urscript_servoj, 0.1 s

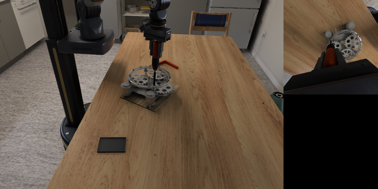R joints 40 47 64 0 68 -100, 478 -355 1042, -1 0 -100, -86 50 1, 33. Torso joints 594. Base. Camera 514 -1245 1439, -9 81 -57, 99 12 1
servoj([0.7032, 0.8278, 1.1209, -0.0037, 1.1953, -1.7448])
rq_move(178)
set_torso([0.594])
set_base([0.000, 0.000, 0.0000])

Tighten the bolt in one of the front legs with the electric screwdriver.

servoj([0.7035, 0.8285, 1.1424, -0.0024, 1.1606, -1.7451])
rq_move(255)
